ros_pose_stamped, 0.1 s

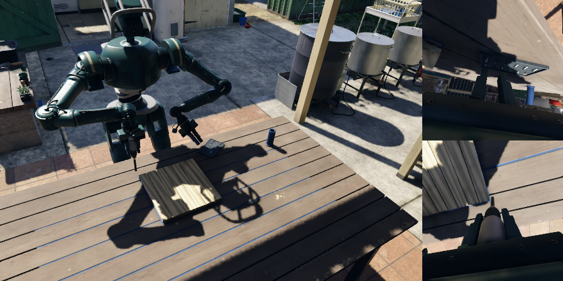R 385 -163 197, 1 0 -100, -8 -100 0, 34. L 310 236 51, 69 34 -64, -45 89 0, 20. Base. Camera 1442 -494 1104, -64 46 -61, 54 84 6
right_pose: {position: {x: 0.3850, y: -0.1635, z: 0.1966}, orientation: {x: -0.999, y: 0.042, z: -0.004, w: 0.001}}
right_gripper: {position: 0.0341}
left_pose: {position: {x: 0.3096, y: 0.2357, z: 0.0509}, orientation: {x: -0.209, y: 0.881, z: 0.095, w: 0.413}}
left_gripper: {position: 0.0203}
base: {forward: 0.0000, left: 0.0000, turn_left: 0.000}

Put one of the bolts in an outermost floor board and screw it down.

right_pose: {position: {x: 0.3849, y: -0.1634, z: 0.1975}, orientation: {x: -0.999, y: 0.042, z: -0.004, w: 0.001}}
right_gripper: {position: 0.0241}
left_pose: {position: {x: 0.3113, y: 0.2375, z: 0.0489}, orientation: {x: -0.209, y: 0.881, z: 0.095, w: 0.413}}
base: {forward: 0.0000, left: 0.0002, turn_left: 0.000}
